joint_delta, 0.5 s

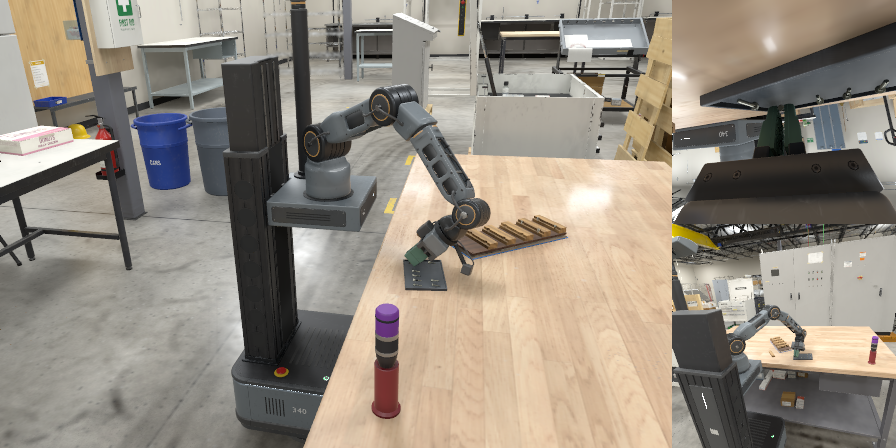R joints 37 57 79 -20 85 161, 359 -307 25, -70 11 -71, -16 -99 0, 6. Torso joints 432. Base. Camera 471 -1516 616, -23 89 -38, 97 24 -3

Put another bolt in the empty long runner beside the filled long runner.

R498481508502510498494 B500500500
